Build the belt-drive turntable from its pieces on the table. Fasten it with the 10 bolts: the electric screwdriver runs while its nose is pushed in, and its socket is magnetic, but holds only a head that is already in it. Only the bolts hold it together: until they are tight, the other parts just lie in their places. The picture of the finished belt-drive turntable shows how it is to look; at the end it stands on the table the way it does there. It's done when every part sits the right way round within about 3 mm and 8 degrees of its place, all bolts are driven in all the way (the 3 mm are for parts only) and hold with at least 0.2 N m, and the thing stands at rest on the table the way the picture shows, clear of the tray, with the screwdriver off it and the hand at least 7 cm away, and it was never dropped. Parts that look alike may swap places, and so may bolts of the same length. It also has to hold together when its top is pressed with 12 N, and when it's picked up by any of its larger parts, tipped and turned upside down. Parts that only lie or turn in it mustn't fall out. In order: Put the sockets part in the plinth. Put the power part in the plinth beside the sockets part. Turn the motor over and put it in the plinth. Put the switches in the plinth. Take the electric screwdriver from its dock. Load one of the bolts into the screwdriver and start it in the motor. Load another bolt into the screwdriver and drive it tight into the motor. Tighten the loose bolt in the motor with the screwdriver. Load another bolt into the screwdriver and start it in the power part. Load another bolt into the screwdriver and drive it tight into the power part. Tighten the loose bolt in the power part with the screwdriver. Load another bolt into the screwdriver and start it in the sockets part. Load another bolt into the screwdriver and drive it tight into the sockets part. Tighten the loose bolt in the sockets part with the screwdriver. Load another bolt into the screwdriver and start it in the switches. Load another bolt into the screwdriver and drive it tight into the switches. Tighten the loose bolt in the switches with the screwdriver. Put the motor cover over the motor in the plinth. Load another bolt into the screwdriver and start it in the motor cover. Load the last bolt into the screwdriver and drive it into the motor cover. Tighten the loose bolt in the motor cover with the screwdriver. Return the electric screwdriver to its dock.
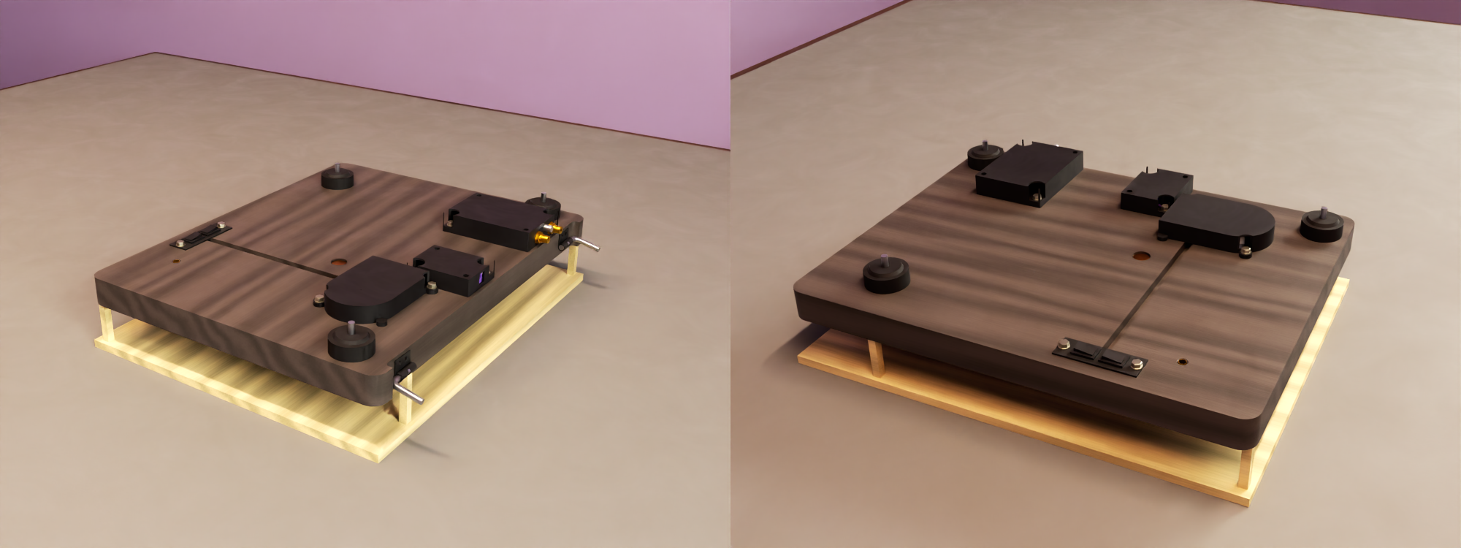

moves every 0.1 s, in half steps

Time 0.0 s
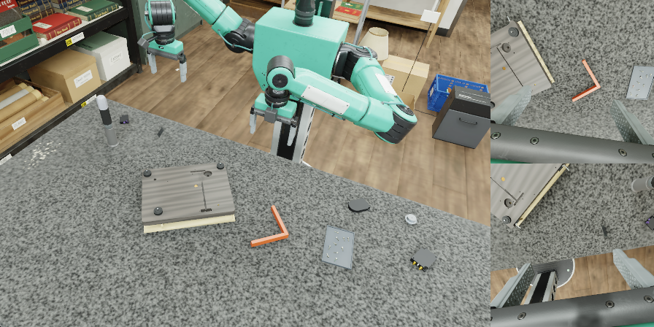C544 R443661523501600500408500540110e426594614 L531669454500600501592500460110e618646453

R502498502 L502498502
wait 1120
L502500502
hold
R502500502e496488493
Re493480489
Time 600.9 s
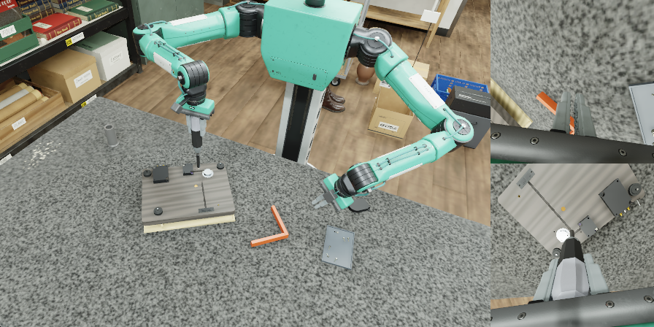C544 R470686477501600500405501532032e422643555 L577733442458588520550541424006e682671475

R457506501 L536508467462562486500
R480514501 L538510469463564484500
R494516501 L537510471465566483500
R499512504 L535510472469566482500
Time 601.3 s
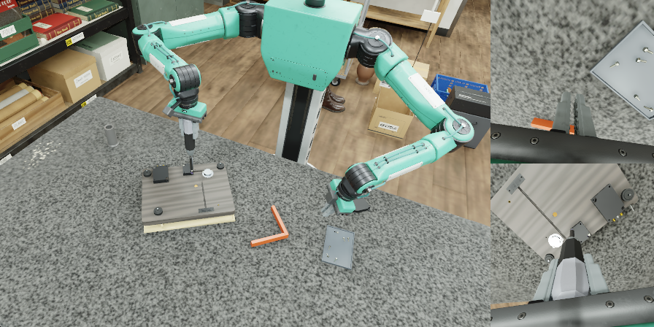C544 R465689477500600500405500532032e421644558 L584735435475596512511515402006e680669472

R501506504 L534510470473566481500
R500502502 L534514470477566479500
R500500502 L531518473481560480500
L526524478486552483500
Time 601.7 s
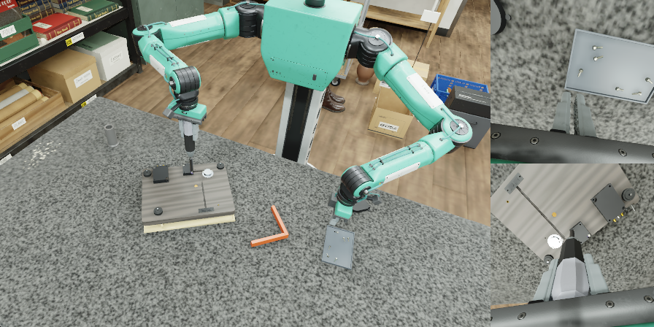C544 R465691477500600500405500532032e421645558 L591739429493600504468501405006e677668469

L518528488491536488500
L511528495494522493500
L508524498497510497500
L506516501498504498500
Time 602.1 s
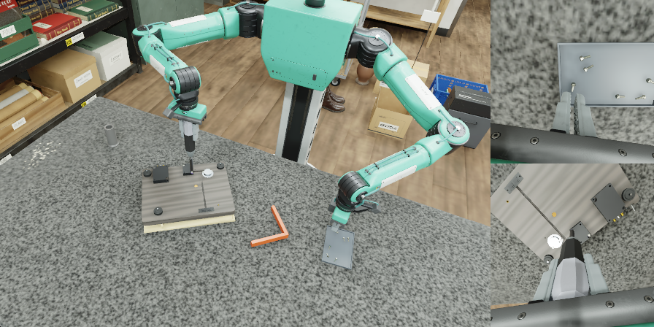C544 R465691477500600500405500532032e421645558 L593744427498600501454500411006e675669469

L502510502
L500506502
L500502502500500500500
L500500502
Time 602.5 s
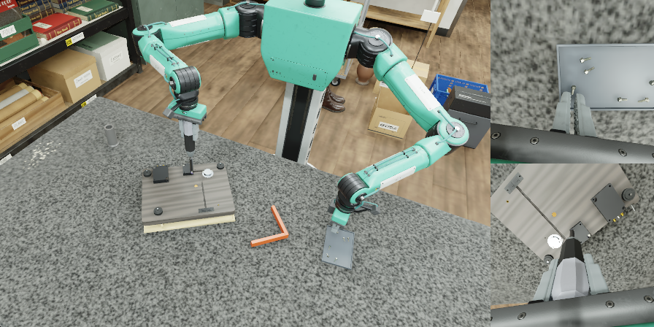C544 R465691477500600500405500532032e421645558 L593746427498600501454500411006e675670469

hold
hold
hold
hold
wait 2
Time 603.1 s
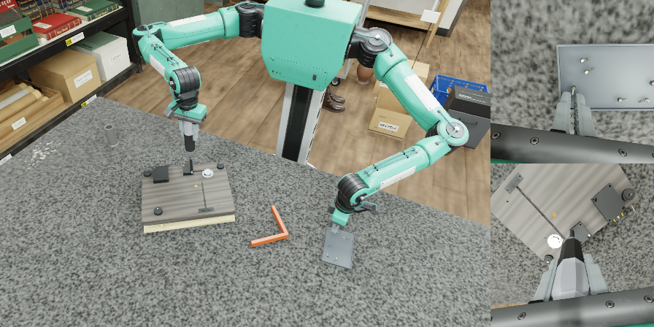C544 R465691477500600500405500532032e421645558 L593746427498600501454500411006e675670469

hold
hold
hold
hold
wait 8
